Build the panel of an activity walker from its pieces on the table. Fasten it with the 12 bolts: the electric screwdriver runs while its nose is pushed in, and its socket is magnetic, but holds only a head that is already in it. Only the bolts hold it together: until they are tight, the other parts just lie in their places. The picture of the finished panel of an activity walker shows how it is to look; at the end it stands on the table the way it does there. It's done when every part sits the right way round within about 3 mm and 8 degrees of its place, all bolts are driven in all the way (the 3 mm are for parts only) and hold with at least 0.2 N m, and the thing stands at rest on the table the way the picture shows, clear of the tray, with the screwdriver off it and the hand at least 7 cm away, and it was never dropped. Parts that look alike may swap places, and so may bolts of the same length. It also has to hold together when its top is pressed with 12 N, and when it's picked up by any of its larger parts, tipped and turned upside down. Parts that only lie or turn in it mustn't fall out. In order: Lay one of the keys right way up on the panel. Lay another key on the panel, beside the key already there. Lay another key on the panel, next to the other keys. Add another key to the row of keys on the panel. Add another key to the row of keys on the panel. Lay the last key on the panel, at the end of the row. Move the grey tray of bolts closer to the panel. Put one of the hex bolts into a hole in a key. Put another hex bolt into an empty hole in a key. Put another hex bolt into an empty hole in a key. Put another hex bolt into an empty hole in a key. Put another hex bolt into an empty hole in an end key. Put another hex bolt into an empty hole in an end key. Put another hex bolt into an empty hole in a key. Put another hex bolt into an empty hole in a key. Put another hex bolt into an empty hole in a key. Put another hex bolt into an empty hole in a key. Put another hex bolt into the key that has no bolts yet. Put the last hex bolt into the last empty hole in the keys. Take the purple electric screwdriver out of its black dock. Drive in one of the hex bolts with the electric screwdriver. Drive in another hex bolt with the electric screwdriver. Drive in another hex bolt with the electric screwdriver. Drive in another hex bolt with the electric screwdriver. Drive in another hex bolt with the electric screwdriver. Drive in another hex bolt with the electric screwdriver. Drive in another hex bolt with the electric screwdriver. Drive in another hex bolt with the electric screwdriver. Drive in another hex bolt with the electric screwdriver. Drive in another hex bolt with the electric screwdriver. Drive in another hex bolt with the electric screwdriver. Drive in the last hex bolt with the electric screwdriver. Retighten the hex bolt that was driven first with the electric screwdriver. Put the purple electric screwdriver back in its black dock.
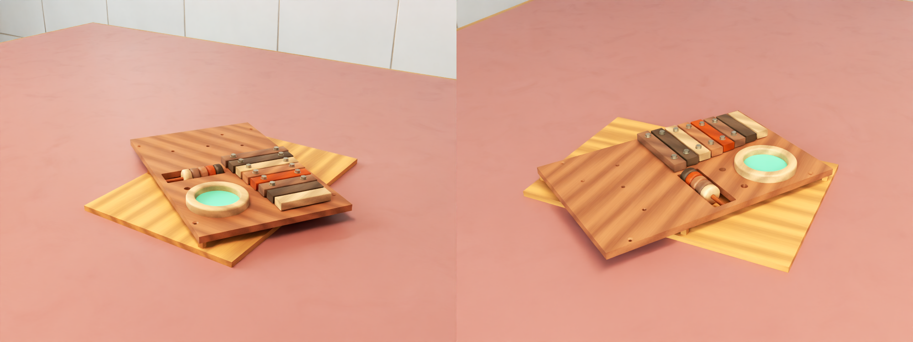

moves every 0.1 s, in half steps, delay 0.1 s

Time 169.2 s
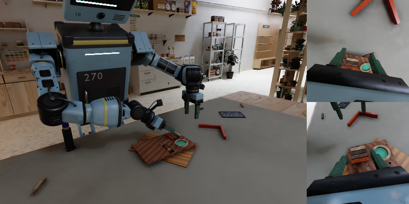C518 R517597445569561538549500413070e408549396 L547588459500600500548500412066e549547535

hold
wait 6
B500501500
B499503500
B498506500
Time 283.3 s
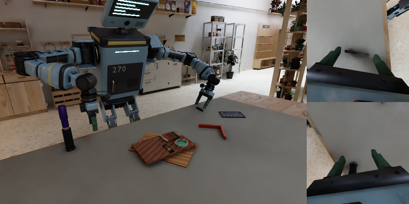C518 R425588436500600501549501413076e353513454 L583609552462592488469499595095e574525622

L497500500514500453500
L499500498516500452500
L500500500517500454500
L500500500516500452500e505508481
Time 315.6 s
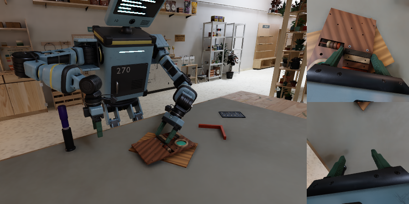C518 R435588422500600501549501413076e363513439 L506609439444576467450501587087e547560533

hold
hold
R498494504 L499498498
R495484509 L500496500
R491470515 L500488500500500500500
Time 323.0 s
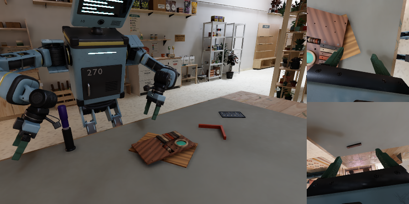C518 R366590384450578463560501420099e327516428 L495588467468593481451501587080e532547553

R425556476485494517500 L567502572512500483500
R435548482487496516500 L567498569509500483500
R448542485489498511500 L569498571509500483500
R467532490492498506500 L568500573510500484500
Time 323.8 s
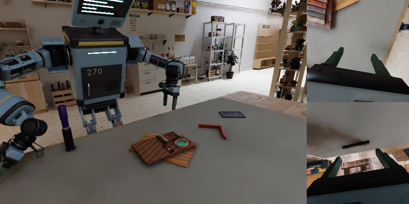C518 R347607377441564451564500423099e325523430 L524588498493600496451500587080e540536578

L539500543507500489500
L528500529505500493500
L519500518503500495500
L509500508
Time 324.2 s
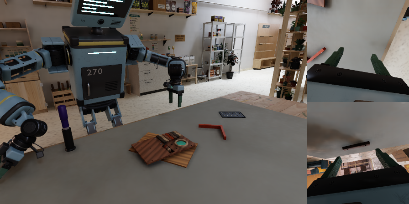C518 R347607377441564451564500423099e325523430 L532588507499600500451500587080e541533584

hold
L500500500
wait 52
R500502500500500500491
R500506500
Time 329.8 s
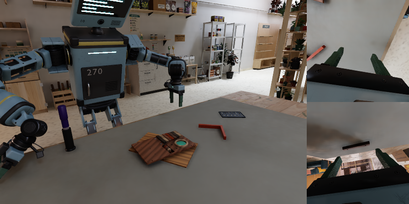C518 R347607377441564451564500423098e325523430 L533588508500600500451500587080e541533584

R499510498500498500500
R499518498
R498524501500498500500
R498522501e510504497
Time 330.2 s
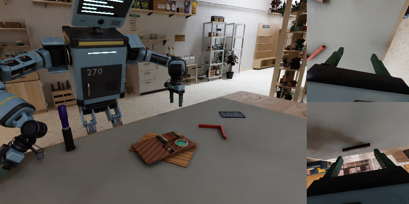C518 R347610377441564451564500423090e326525430 L533588508500600500451500587080e541533584

R499518498
R500510497
R498506501
hold
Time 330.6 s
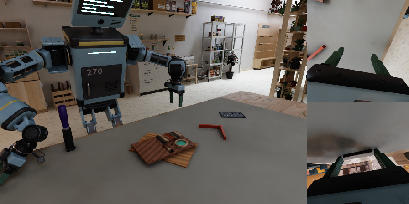C518 R346614377441564451565500424090e328526429 L533588508500600500451500587080e541533584

hold
R500500500500500500479
hold
hold
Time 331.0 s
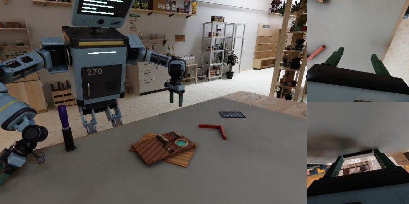C518 R346614377441564451565500424081e328526429 L533588508500600500451500587080e541533584

hold
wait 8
R500496500
R500494500502502496500
R500490500507504489500
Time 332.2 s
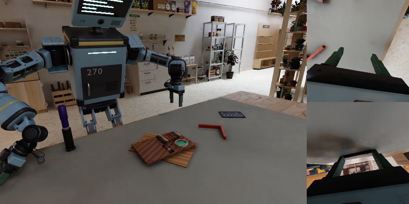C518 R346613377442565451565500424080e327525429 L533588508500600500451500587080e541533584

R500490500513508484500
R500490500519512475500
R500494500524516469500
R497494500527518463500
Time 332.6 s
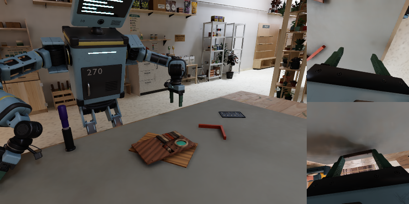C518 R346611377449578463559500419080e321521431 L533588508500600500451500587080e541533584

R497494500526518459500
R499494498524518456500
R500496500524518456500
R500498500522518457500
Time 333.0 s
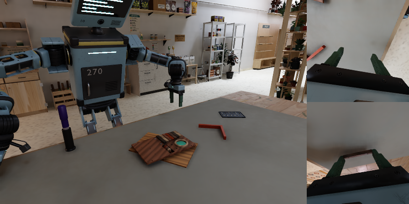C518 R346610377473595486547500412080e315519434 L533588508500600500451500587080e541533584

R497498500521520455500
R497500500518520452500
R498504501516520452500
R501506502514520453500
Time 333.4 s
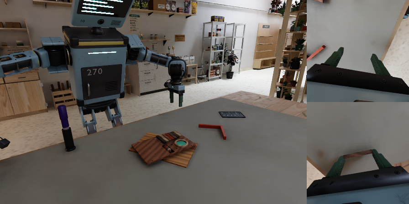C518 R346610377506600503534500406080e310520437 L533588508500600500451500587080e541533584

R500506500514518453500
R500506500513518452500
R500508500508518453500
R500508500506518457500
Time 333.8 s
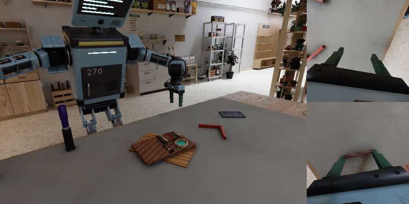C518 R346611377542590509520501402080e309525439 L533588508500600500451500587080e541533584

R500506500504514463500
R502508499502510473500
R503508500502506483500
R501506502
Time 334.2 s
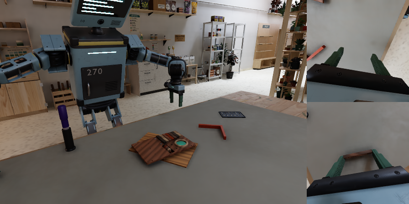C518 R346613377563577506510500401080e311531440 L533588508500600500451500587080e541533584

R500506500
hold
hold
hold
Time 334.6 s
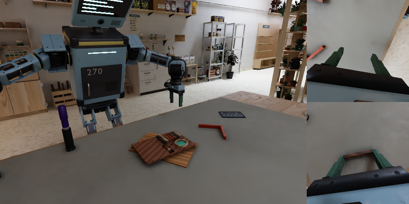C518 R346614377564576507510500401080e312532440 L533588508500600500451500587080e541533584

hold
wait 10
R500500500500500500519
hold
hold
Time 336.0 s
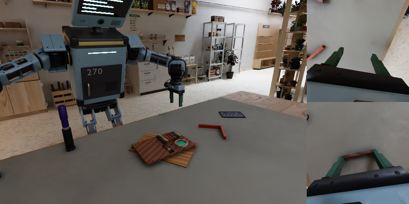C518 R346614377564576506510500401097e311532440 L533588508500600500451500587080e541533584

hold
R500498500
R500496500
R500492500
R501488502501500504500
